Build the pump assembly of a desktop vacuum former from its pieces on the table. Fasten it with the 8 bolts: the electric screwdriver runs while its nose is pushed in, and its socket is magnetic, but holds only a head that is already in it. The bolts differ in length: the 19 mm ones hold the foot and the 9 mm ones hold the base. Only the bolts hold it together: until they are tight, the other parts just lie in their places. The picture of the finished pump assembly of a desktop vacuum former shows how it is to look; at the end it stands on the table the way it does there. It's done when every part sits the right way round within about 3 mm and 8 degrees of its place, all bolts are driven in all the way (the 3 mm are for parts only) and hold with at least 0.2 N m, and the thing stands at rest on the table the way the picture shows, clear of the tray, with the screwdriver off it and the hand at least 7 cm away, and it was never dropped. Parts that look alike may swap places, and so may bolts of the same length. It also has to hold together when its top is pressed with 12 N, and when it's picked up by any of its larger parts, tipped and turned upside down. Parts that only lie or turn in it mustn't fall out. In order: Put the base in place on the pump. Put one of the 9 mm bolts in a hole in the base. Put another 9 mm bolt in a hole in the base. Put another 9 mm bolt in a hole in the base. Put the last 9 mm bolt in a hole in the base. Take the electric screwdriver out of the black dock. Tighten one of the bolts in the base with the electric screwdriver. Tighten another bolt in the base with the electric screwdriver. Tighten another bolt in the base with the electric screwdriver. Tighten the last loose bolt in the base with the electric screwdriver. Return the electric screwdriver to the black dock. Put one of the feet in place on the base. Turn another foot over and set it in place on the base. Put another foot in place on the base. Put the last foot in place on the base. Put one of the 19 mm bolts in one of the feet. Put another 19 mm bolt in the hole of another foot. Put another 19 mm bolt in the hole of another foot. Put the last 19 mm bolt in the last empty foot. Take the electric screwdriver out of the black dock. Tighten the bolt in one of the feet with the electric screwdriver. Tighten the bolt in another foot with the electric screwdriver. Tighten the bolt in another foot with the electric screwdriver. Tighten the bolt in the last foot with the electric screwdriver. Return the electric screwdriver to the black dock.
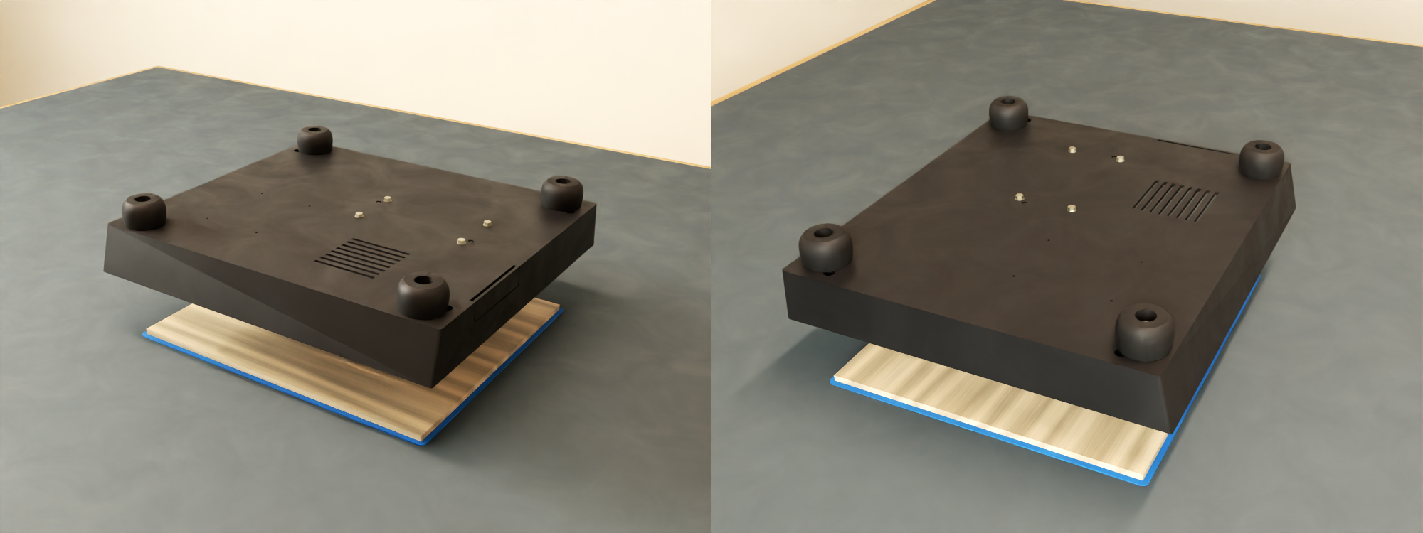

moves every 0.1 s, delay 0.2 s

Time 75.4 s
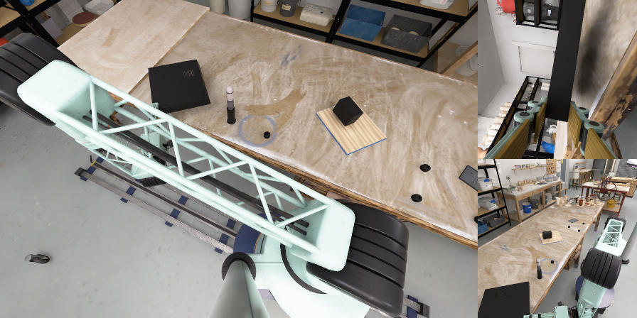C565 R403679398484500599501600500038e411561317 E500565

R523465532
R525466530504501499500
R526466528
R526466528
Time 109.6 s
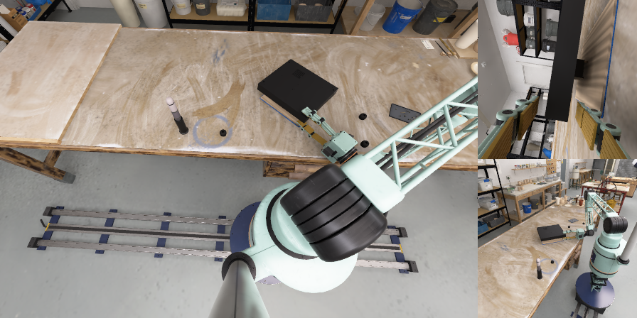C565 R576681387437499577500600502075e678580355 E476565

hold
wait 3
R502500498
R506500494
R513499487
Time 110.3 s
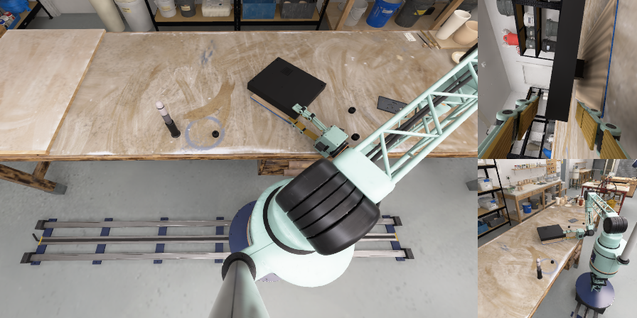C565 R570681390434499575500600502075e673580362 E474565

R523496479
R527492477500499498540
R523488485497499491540
R515485495495499484540
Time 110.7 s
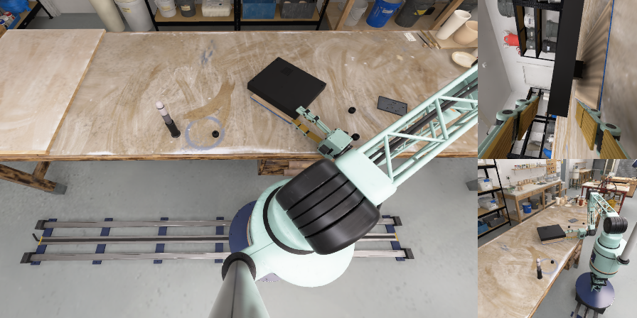C565 R575680385434498575500600502075e680579353 E474565

R511483499494499481540
R511483502494499482540
R510481503494499483500
R509480505495498483500
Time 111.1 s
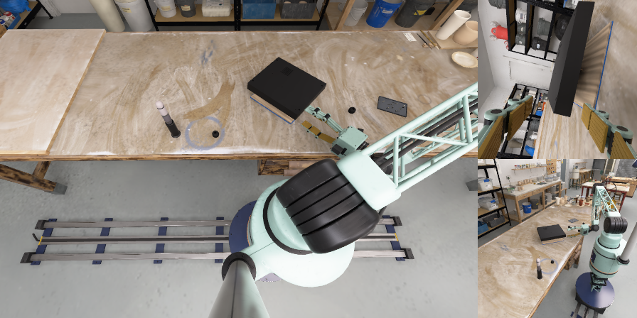C565 R582674381435514575518598497104e681556342 E474565

R511481506496498483500
R516482509497499483500
R520483510497499482500
R521483511497498482500
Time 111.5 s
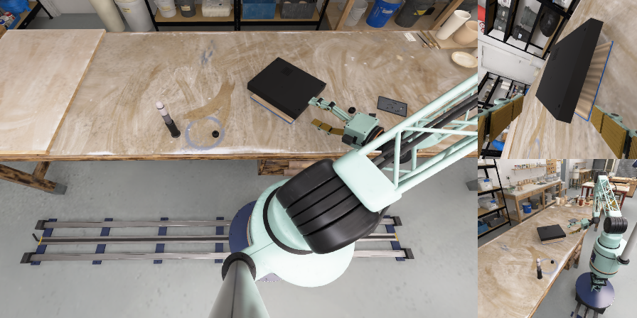C565 R587666383440535572542590491130e669525341 E474565

R520482513496499482500
R521481513496500482500
R520480513496500481500
R520480513495500481500
